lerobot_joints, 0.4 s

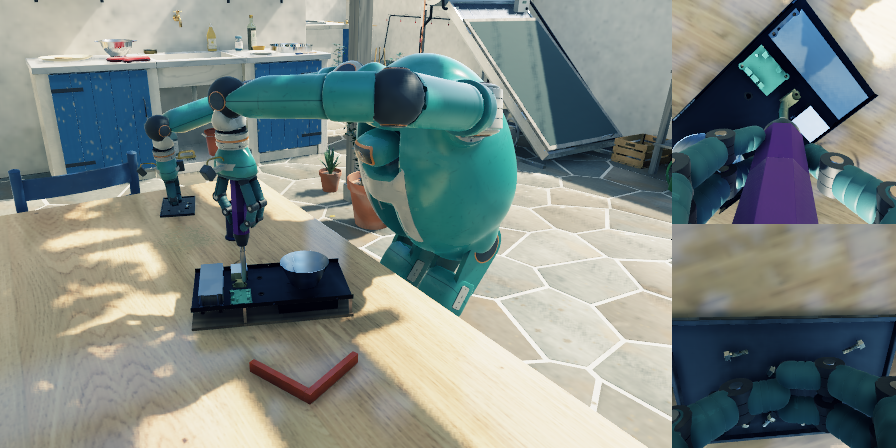R joints 69 72 -54 69 81 -87 118, 525 -478 13, -12 -8 -99, -25 -96 11, 0, tips 0 -5 129, 12 4 130, -12 3 130. L joints 117 52 -86 84 -75 86 -9, 551 117 185, -3 0 -100, 43 -90 -1, 22, tips 0 19 145, 12 -20 146, -12 -20 146. Torso joints 423. Base. Camera 892 1031 590, -48 -78 -39, -86 52 1
{"right_j1.pos": 69.3, "right_j2.pos": 71.8, "right_j3.pos": -53.7, "right_j4.pos": 69.4, "right_j5.pos": 81.3, "right_j6.pos": -86.7, "right_j7.pos": 117.6, "right_grip.pos": 0, "right_thumb_x.pos": 0.0, "right_thumb_y.pos": -5.3, "right_thumb_z.pos": 128.7, "right_index_x.pos": 11.5, "right_index_y.pos": 3.8, "right_index_z.pos": 130.0, "right_middle_x.pos": -11.5, "right_middle_y.pos": 3.2, "right_middle_z.pos": 130.0, "left_j1.pos": 116.9, "left_j2.pos": 51.7, "left_j3.pos": -86.2, "left_j4.pos": 83.8, "left_j5.pos": -75.2, "left_j6.pos": 85.7, "left_j7.pos": -8.6, "left_grip.pos": 18, "left_thumb_x.pos": 0.0, "left_thumb_y.pos": 19.3, "left_thumb_z.pos": 144.6, "left_index_x.pos": 11.5, "left_index_y.pos": -20.4, "left_index_z.pos": 145.9, "left_middle_x.pos": -11.5, "left_middle_y.pos": -19.9, "left_middle_z.pos": 146.1, "t1.pos": 422.7, "forward.pos": 0.0, "left.pos": 0.0, "turn_left.pos": 0.0}

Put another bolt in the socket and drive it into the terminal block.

{"right_j1.pos": 69.2, "right_j2.pos": 71.8, "right_j3.pos": -53.7, "right_j4.pos": 69.4, "right_j5.pos": 81.3, "right_j6.pos": -86.7, "right_j7.pos": 117.6, "right_grip.pos": 0, "right_thumb_x.pos": 0.0, "right_thumb_y.pos": -2.4, "right_thumb_z.pos": 126.8, "right_index_x.pos": 11.5, "right_index_y.pos": 2.2, "right_index_z.pos": 129.1, "right_middle_x.pos": -11.5, "right_middle_y.pos": 1.0, "right_middle_z.pos": 128.9, "left_j1.pos": 116.7, "left_j2.pos": 51.7, "left_j3.pos": -86.2, "left_j4.pos": 83.7, "left_j5.pos": -75.3, "left_j6.pos": 85.5, "left_j7.pos": -8.8, "left_grip.pos": 6, "left_thumb_x.pos": 0.0, "left_thumb_y.pos": 4.3, "left_thumb_z.pos": 138.6, "left_index_x.pos": 11.5, "left_index_y.pos": -7.6, "left_index_z.pos": 141.2, "left_middle_x.pos": -11.5, "left_middle_y.pos": -7.8, "left_middle_z.pos": 142.1, "t1.pos": 422.9, "forward.pos": 0.0, "left.pos": 0.0, "turn_left.pos": 0.0}
